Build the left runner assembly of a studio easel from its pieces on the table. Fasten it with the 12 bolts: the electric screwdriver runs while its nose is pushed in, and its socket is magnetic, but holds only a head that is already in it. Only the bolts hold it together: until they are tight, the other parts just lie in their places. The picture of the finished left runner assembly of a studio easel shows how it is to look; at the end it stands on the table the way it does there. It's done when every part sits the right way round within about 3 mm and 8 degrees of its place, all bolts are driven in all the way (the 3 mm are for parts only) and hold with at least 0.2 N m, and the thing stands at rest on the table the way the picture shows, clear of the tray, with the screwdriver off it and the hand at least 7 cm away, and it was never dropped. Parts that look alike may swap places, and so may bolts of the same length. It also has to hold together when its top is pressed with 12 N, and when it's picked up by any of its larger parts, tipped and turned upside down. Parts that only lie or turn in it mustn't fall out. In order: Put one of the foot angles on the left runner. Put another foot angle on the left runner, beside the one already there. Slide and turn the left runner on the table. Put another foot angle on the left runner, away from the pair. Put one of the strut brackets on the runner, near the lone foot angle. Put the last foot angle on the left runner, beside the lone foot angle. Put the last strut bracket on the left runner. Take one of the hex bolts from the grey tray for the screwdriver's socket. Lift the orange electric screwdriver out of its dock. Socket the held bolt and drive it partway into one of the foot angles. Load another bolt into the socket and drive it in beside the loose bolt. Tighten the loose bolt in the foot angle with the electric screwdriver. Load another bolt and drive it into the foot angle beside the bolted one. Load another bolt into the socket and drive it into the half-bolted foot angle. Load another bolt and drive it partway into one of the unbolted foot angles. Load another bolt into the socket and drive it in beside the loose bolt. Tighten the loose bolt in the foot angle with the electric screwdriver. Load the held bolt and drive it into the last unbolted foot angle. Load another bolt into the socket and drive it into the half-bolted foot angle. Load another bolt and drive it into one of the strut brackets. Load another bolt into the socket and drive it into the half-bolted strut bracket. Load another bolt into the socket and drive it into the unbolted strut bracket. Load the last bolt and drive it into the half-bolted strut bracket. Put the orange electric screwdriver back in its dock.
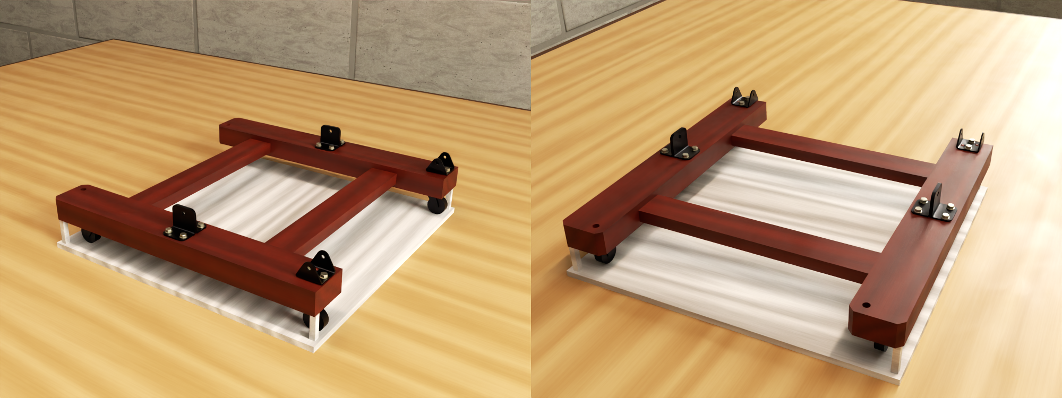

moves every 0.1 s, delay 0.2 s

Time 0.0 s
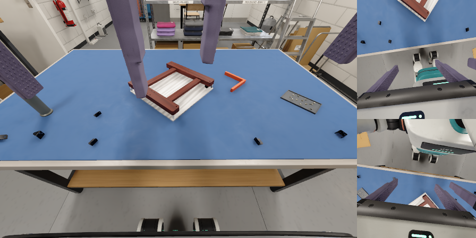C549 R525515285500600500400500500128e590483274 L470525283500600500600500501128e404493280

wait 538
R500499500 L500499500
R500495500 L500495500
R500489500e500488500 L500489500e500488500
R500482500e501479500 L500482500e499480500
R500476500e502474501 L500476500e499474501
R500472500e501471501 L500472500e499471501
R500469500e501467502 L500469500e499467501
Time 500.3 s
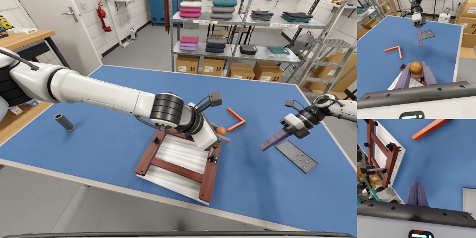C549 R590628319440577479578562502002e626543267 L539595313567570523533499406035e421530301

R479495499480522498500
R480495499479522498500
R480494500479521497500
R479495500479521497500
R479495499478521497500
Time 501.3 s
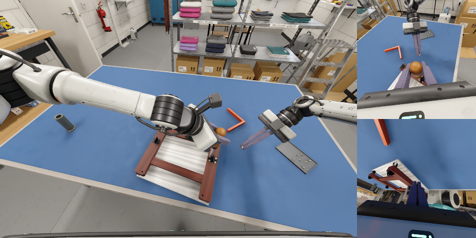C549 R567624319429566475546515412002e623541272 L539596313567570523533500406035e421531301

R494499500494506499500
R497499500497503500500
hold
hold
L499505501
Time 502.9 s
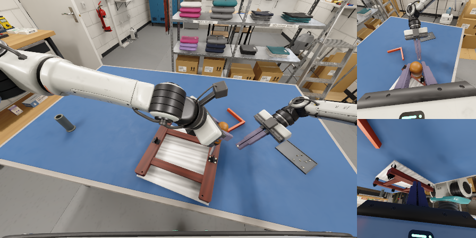C549 R563623318427564474534501406002e622540273 L538588313566571525536500407035e421525300

hold
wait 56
L500498500
L500496500
L505493502500497500500
L512490504500494500500
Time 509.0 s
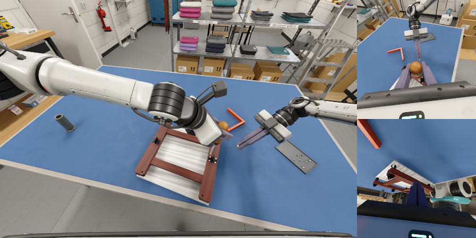C549 R563623318427564474534501406002e622541273 L538588313566570525536500407035e421526300

L523487507500490500500
L532485510501486500500
L538485511501482500500
L541485512501481500500
L536491511501483500500
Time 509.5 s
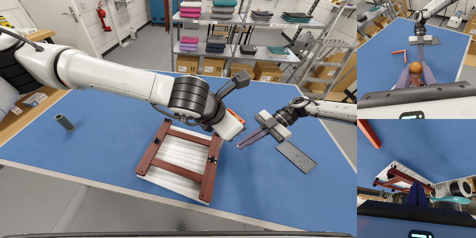C549 R563623318427564474534501406002e622540273 L548582316562571535549500413035e433523302

L528497508501487499500
L516503505501492499500
L507507503501496500500
L502508501
L500506500
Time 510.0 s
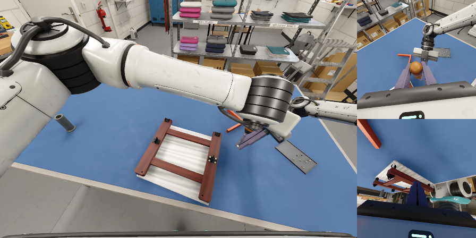C549 R563623318427564474534501406002e622540273 L565579321550570551571501429035e458522300

L500503500
hold
hold
hold
hold
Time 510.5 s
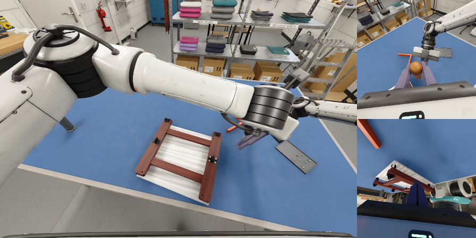C549 R563623318427564474534501406002e622541273 L565582321549570552572502430035e460523299

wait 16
L500500500
L500501499
L500502499
L500502499
L500502500
L500502500
hold
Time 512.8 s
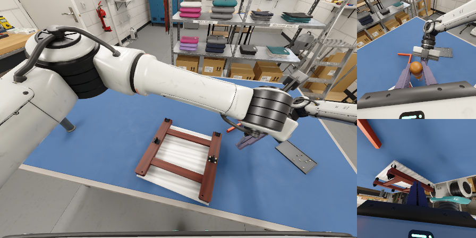C549 R563623318427564474534501406002e622541273 L565583321549570552572502430035e460524299

hold
R500499500
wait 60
R500500500500500500514
R500500500500500500508
hold
hold
hold
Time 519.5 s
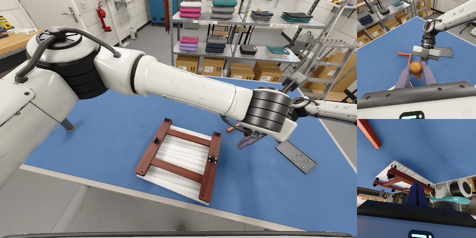C549 R563623318427564474534501406002e622540273 L565583321549570552572502430035e460524299

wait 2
R502499500 L500498500
R504497501 L499496500
R510496502501499499500 L495494500
R517496502503498497500 L490492501
R526498501506497494500 L481493503
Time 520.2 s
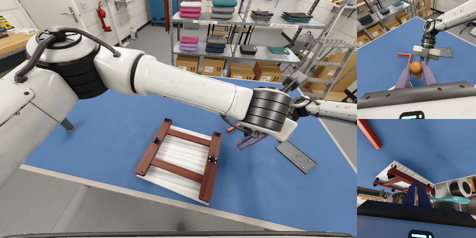C549 R564622319427564474534501406009e622540273 L565583321549570552572502430035e460524299

R535502500508495492505 L472494505
R542507499511492489500 L462497507
R547511497513490486500 L455500508
R550512496514490485500 L452502508499500500500
R551512496514489484500 L452503509
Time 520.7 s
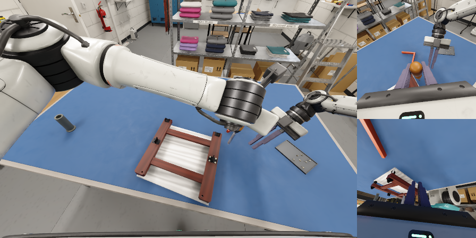C549 R580623319438575478543508410009e625537268 L553580323549570552572501430035e447521301

R552512496513488484500 L451503509
R553512497512488483500 L451503509
R552512497511487483500 L451503509
R551511496509487483500e508504480 L451503508
R548511497508488484500 L451502507
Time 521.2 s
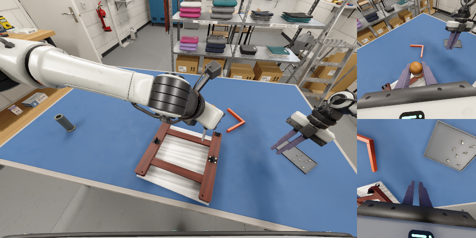C549 R608629317467594489564514424014e631534257 L526582328550570551571501430035e419522299

R543512497507490485500 L451502507
R532513498506492488500 L451502508e456500472
R522515498504494492500 L452502508499499500500
R513514499502497495500 L456504507
R506513499 L463506507500500500500
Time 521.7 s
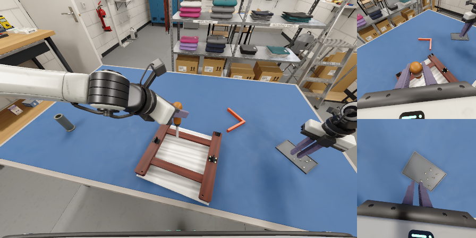C549 R632636315496600499581503441014e634535248 L499583332550570551571501430035e393523287

R501509500 L473509505
R500506500500500500500 L482513503
L491514501
L496512501
L499509500
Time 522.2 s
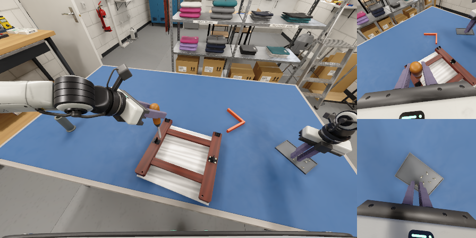C549 R635642315500600501583501444014e634537250 L481588335550570551571500430035e379527274

R500500500 L500505500
L500503500
hold
hold
hold
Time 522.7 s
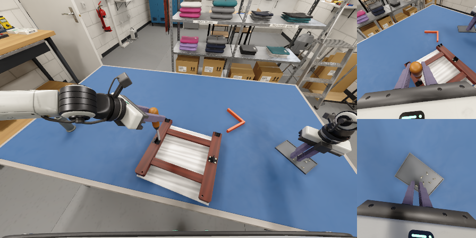C549 R635642315500600501583501443014e634537250 L480592336550570551572500430035e379530274

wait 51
R500501499 L501500499
R500503499 L501501499
R500505500 L500502500
R500505500 L499502500
R500504500 L499502500
R501503500 L499502499
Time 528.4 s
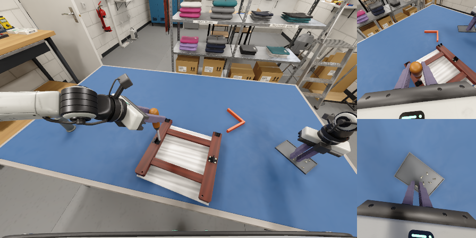C549 R635643315500600501582501443014e634537250 L481593335550570551572500430035e379530274

L499501500
L500501500
L500501500
hold
R500500499500500500493
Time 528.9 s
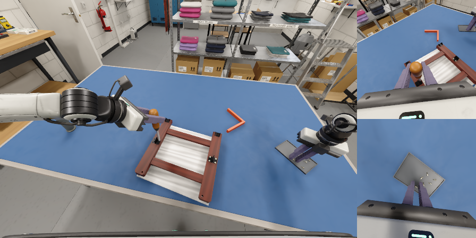C549 R635645315500600501582501443014e634537251 L480594336550570551572500430035e379531274

hold
hold
hold
hold
hold
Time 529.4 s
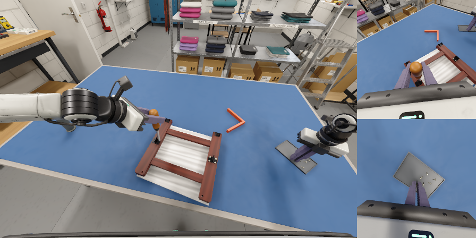C549 R635645315500600501582501443006e634537251 L480594335550570551572500430035e379531274

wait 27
R500500501500499500500
R500500503500496500500
R500500505500491500500
R501500508500486500500
R501500510500482500500
R501500511500481500500
R502500511500482500500
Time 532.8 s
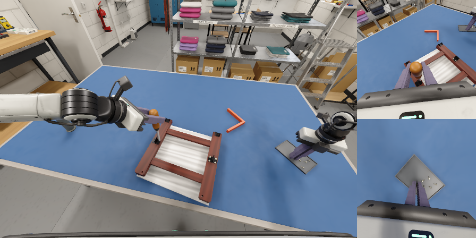C549 R636645317500600501591501458006e633538253 L480594336550570551572500430035e379531274

R501500509500485500500
R500500506500490500504
hold
R501500501
hold
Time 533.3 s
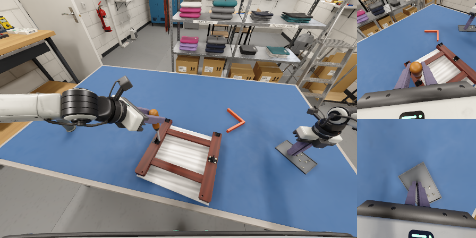C549 R636645322499600500599501484006e631539258 L480594335550570551572500430035e379531274

hold
hold
R500499500
R500496499
R500494498500499500503
R498495493498499500500
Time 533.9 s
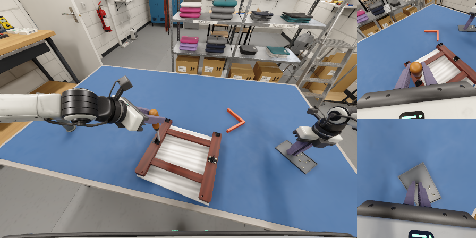C549 R636645322499600501599501483010e631539258 L480594335550570551572500430035e379531274

R497496489497500501500
R498498489497500501495
R498499491497499500500
hold
hold
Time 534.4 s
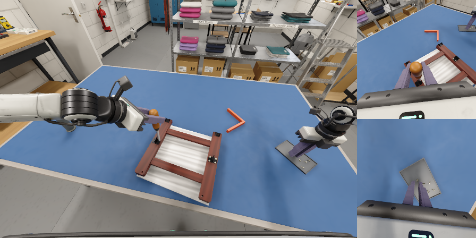C549 R636642318499600497599501484013e632538255 L480594336550570551572500430035e379531274

hold
hold
R500500499
hold
R500500500
hold
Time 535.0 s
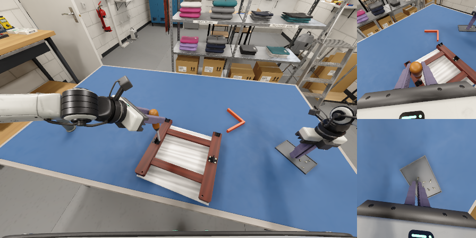C549 R635642317499600496599500485007e632538255 L480594335550570551572500430035e379531274

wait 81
R500499500500501501500
R500496501500503501500 L500502500
R501493502500505500500 L500503500
R500492503500507500500 L500505499
R500494503500508500500 L500507500
R500497503500508500500 L500506500
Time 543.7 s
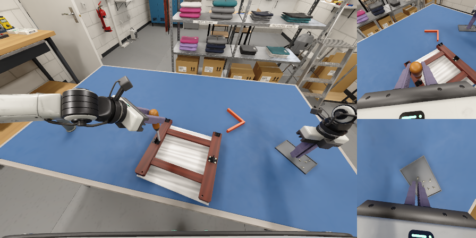C549 R635641317498600496598501480007e632537255 L480594336550570551572500430035e379531274

R500501503500506500500
R500506502500503500500 L500505500
R500509501
R500507500
R500504501
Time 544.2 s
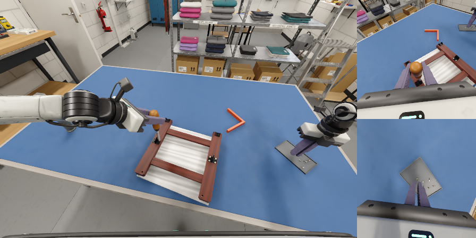C549 R635640319498600496595501469007e632537255 L480595336550570551572500430035e379532275

hold
R500501500
L500505500
L499504500
L499500501499498500500e501497501
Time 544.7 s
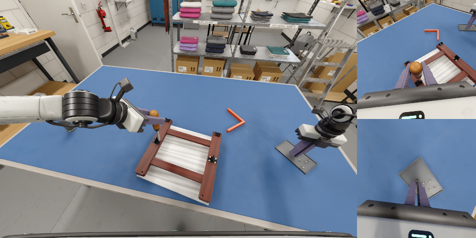C549 R635642319498600496595501469007e631538256 L480595336550570551572500430035e379532275

L499497501499496500500
L500495500
L500492499
L500485499
L500482500
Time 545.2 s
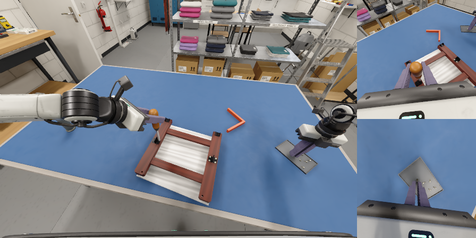C549 R635642319498600496595501469007e632538256 L480594335548570553574500433035e379530275

L500486500
L500491500
L500495500
hold
hold
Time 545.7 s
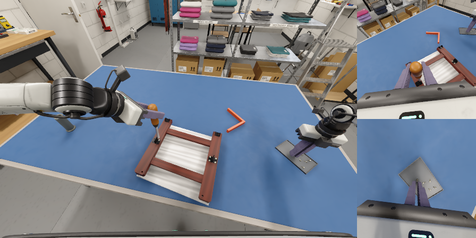C549 R635642319498600496595501469007e632538256 L480587335548570552574500433035e379527274

hold
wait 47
R500502500
R500505500
R500506500
R500505500
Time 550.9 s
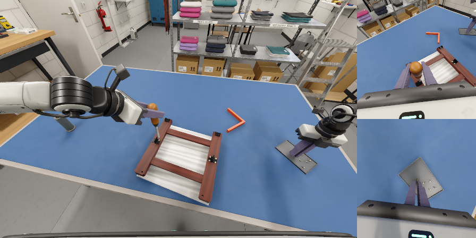C549 R635642319498600496595501469007e632538256 L480587335548570552574500433035e379527274

R500503501
hold
hold
R500500500500500500492
hold
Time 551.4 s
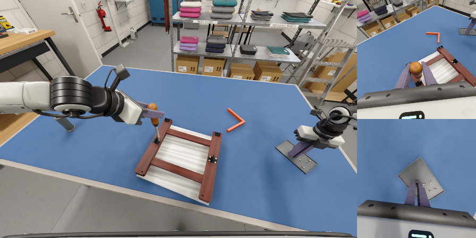C549 R635644319498600496595501469007e631539257 L480587335548570552574500433035e379527274

hold
hold
hold
hold
hold
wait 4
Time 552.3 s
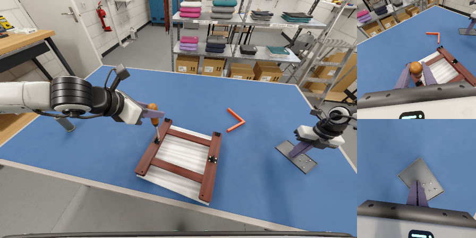C549 R635644319498600496595501469002e631539257 L480587335548570552574500433035e379527274

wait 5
R500499500
R500497500 L500497500
R498493500500499501500 L503495499500501500500
R495489500500497502500 L508493498
R489488499500492505500 L517492497500502500500
R482489499501487509500 L528491495500504500500e517491517
R475490499502483513500 L537491493500506500500
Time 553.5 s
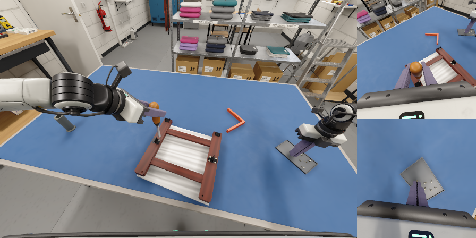C549 R634641319496600496596503473002e632538256 L483585335549570552573500432035e380526275

R469492500504479516500e501499498 L544491491500506500500
R466494499506477518500 L548491491501506500500
R465494500507476518500 L550492491501507499500
R465493499508477518500 L550492491500507499500
R464492500510477517500 L549491490500507500500
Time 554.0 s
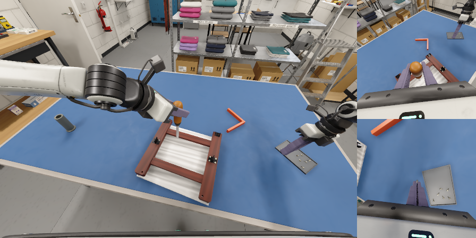C549 R618636318470595497595530510002e633538254 L505581331554570547565500424035e394522287

R465493500512478517500 L549491490500507500500e540490516
R466494499513479518500 L549491490500507499500
R467493499514479518500 L549491491500507499500
R466492500516480517500 L549490490501507500500
R465493500517482517500 L548490490501507500500
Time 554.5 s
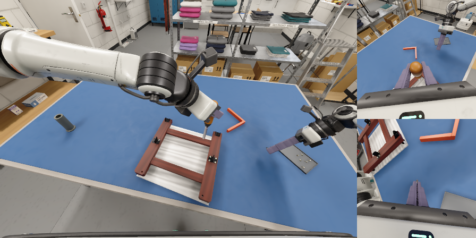C549 R599632318442582498568549555002e632541254 L533576326560570539555500416035e416518297

R466493499518483517500 L548490490500507499500
R467492499519484517500e497508505 L545492492500507499500
R467491499520485517500 L539493493500506500500
R467490500521486517500 L530494495500504500500
R467491500522487517500 L519495497501502499500
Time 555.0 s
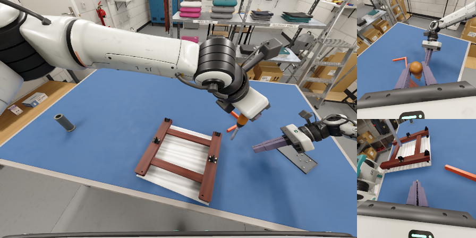C549 R581628318420560499529540587002e631546255 L559572321564571530543500410035e439516301

R470492499521489516500 L510497499501501499500
R473492499519492513500
R480494499515495510500
R487496499510496507500 L500499499
R494498500505498504500
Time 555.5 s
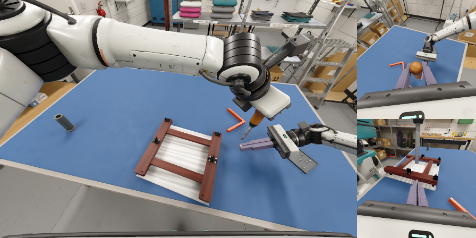C549 R565623318407536500503508600002e629554257 L566570320565570529540500409035e448517300

hold
R499500500501500500500
hold
hold
hold
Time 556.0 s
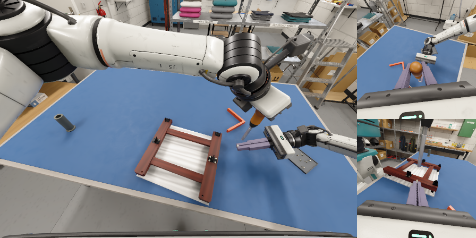C549 R562623318405531499500501600002e628556258 L566570320565570529540500409035e448517300

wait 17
L500498500
L500498500500501500500
L499502500499503500500
L499509500499505499500
L499516501500506499500
L499519501500506499500
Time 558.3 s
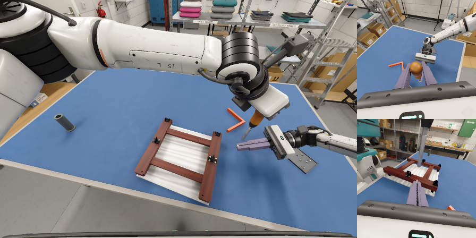C549 R562623318405531500500501600002e628556258 L566571320566570526538499407035e448517301

L500518500500504499500
L500515499500503500500
L500510499
L500505500
hold
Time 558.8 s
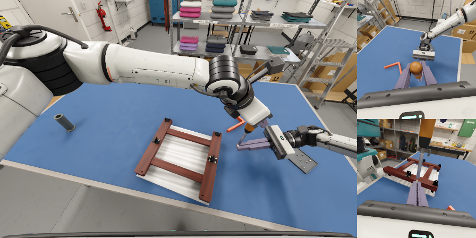C549 R562623318405531499500501600002e628556258 L566580320569569521529499404035e446525302

L499500500
hold
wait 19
L500501499
L500502499
L500503499
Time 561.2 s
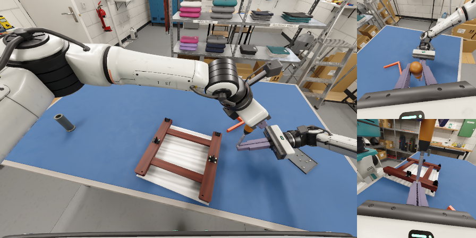C549 R562623318405531499500501600002e628556258 L566581320569570521530499404035e446525302

L500502500
L500502500
L500502500
hold
hold
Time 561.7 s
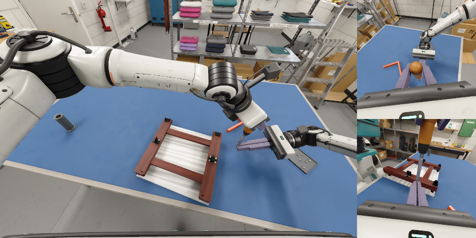C549 R562623318405531500500501600002e628556258 L566583320569570521530499404035e446526302

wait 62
R500500500500500500515
R500500500500500500508
hold
hold
hold
hold
hold
R502499499 L500498500
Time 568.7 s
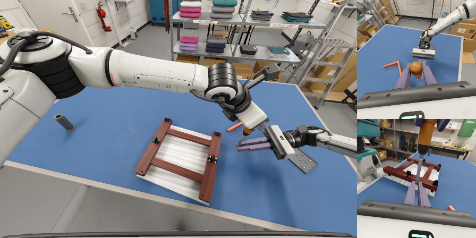C549 R562623318405531499500501600009e628556258 L566583320569570521530499404035e446526302

R505499499 L500496500
R513499500501499498500 L497494500500499500500
R521499501502499495500 L492493501
R531500501504498490500 L482493502500498500500
R541503501506497485505 L472494504500496500500
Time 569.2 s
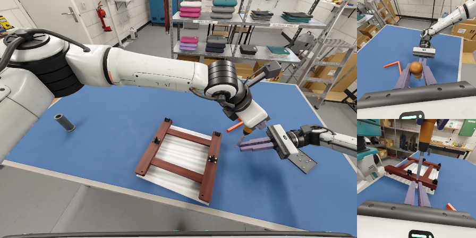C549 R566623317406533499499500600009e628555258 L565582320569570521530499405035e445526302

R548507500508495480500 L463497505500495500500e467491498
R553510501509494476500 L456500505499494500500
R556512501509493475500e505482494 L452501506499493500500
R556512501509492474500 L450502506500493501500
R557512502508491474500 L450503506500493501500
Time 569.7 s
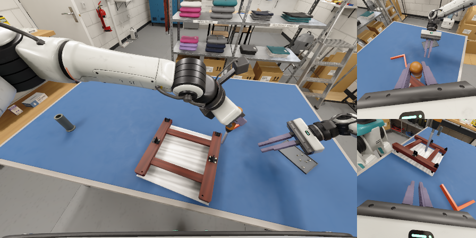C549 R591626318423564499489488599014e631548254 L547580322567569527539498408035e430522301

R558511501506490474500 L450503507500493501500
R559510501506490474500 L450502508500494501500
R559509502505489473500 L449502507500494501500
R557509502504489474500 L449502506500493500500
R554508502503490476500 L450502507500493500500
